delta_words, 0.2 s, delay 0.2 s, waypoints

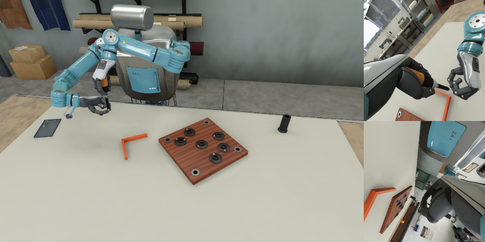R -370 626 851, 80 37 -47, 51 0 86, 0, tips 18 41 106, 19 52 107, 7 45 64. L -352 504 840, -1 100 0, 32 1 95, 20, tips 15 -21 125, 25 -59 126, 6 -54 126. Base. Camera 1550, -2 63 78, 100 3 0

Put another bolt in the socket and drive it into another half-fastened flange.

R right 0t501502499i501498498m500500501 L up 1 tipaway 0 close 15t502486497i497512496m500502499 B500500500
